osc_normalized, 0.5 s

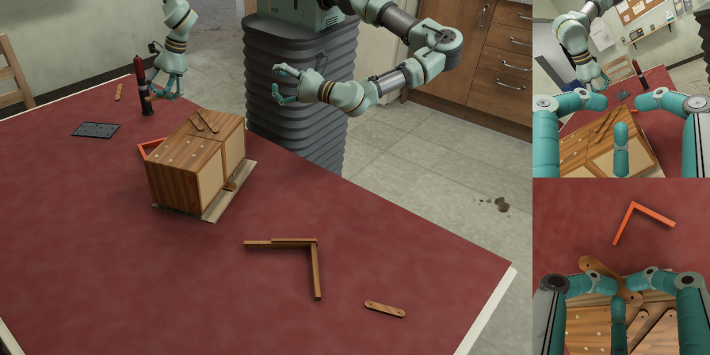R 602 -38 233, 28 -17 -94, -86 39 -33, 15, tips 0 -13 129, 15 5 131, -16 5 131. L 398 226 310, 19 -98 3, -98 -19 4, 34, tips 0 25 133, 22 -13 133, -22 -13 133. Base. Camera 1252 995 835, -58 -54 -61, -68 73 -1

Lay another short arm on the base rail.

[0.001, 0.002, 0.000, 0.000, 0.000, 0.000, 0.99, 0.000, 0.000, 0.000, 0.000, 0.000, 0.000, 0.000, 0.000, 0.000, 0.000, 0.000, 0.000, 0.000, 0.000, 0.000, 0.51, 0.000, 0.000, 0.000, 0.000, 0.000, 0.000, 0.000, 0.000, 0.000, 0.048, 0.110, 0.000]
